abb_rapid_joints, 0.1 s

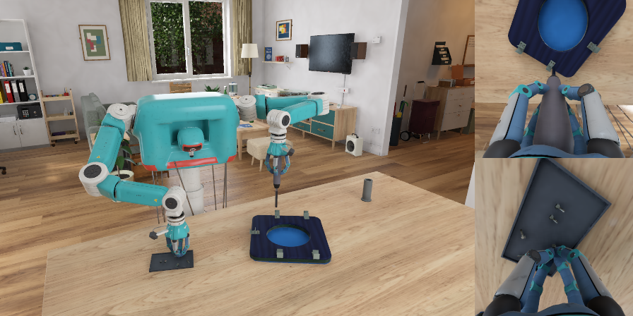R joints 54 29 -69 87 60 -83 -90, 435 -120 16, 0 0 -100, -91 41 0, 0, tips 0 -4 123, 5 0 123, 0 5 123, -6 0 123. L joints 65 82 -61 134 -87 86 32, 331 302 235, -2 0 -100, 82 -57 -1, 22, tips 0 17 122, 18 0 122, 0 -18 122, -17 0 122. Torso joints 476. Base. Camera 1446 -210 703, -91 28 -32, 30 95 -2
T_ROB_R: MoveAbsJ [53.8,29.1,-68.6,87.0,59.9,-82.7,-90.3], vmax, fine, tool0;
T_ROB_R: g_MoveTo 0.0;
T_ROB_R: Set_thumb [0.0,-3.9,122.9];
T_ROB_R: Set_index [5.2,0.0,123.0];
T_ROB_R: Set_middle [0.0,5.5,123.5];
T_ROB_R: Set_ring [-6.3,0.0,123.4];
T_ROB_L: MoveAbsJ [65.0,81.7,-61.1,133.6,-86.9,85.7,31.6], vmax, fine, tool0;
T_ROB_L: g_MoveTo 21.9;
T_ROB_L: Set_thumb [0.0,17.4,122.1];
T_ROB_L: Set_index [17.9,0.0,122.3];
T_ROB_L: Set_middle [0.0,-17.9,122.4];
T_ROB_L: Set_ring [-17.3,0.0,122.3];
Set_torso [475.8];
Set_base [0.0,0.0,0.0];

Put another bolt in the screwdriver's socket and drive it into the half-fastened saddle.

T_ROB_R: MoveAbsJ [54.6,29.9,-67.9,88.6,60.7,-84.0,-89.6], vmax, fine, tool0;
T_ROB_R: Set_thumb [0.0,18.1,106.1];
T_ROB_R: Set_index [-25.4,0.0,97.0];
T_ROB_R: Set_middle [0.0,-26.0,96.6];
T_ROB_R: Set_ring [25.1,0.0,96.5];
T_ROB_L: MoveAbsJ [65.1,81.8,-61.1,133.6,-86.7,85.7,31.6], vmax, fine, tool0;
T_ROB_L: g_MoveTo 7.3;
T_ROB_L: Set_thumb [0.0,-12.7,100.1];
T_ROB_L: Set_index [-24.1,-3.0,83.7];
T_ROB_L: Set_middle [-1.0,25.1,80.4];
T_ROB_L: Set_ring [24.7,-3.0,80.3];
